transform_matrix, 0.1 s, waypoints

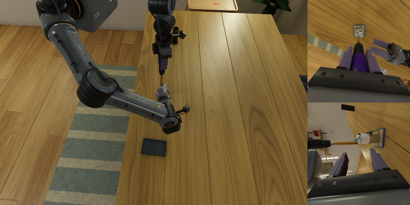R 437 -171 111, -46 83 -31, 38 -13 -92, 60. L 406 -94 246, 0 0 -100, 58 -82 0, 35. Base. Camera 617 -759 918, -21 54 -81, 93 36 0
right matrix: 0.805 0.377 -0.457 0.437 0.535 -0.131 0.835 -0.171 0.255 -0.917 -0.307 0.111; gripper: 0.060
left matrix: 0.818 0.576 -0.003 0.406 0.576 -0.818 0.001 -0.094 -0.002 -0.003 -1.000 0.246; gripper: 0.035
base: 0.000 0.000 0.000

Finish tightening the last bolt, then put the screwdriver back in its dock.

right matrix: 0.806 0.376 -0.458 0.437 0.535 -0.130 0.835 -0.171 0.255 -0.917 -0.306 0.110
left matrix: 0.824 0.567 0.000 0.405 0.567 -0.824 -0.001 -0.094 0.000 0.001 -1.000 0.242; gripper: 0.025
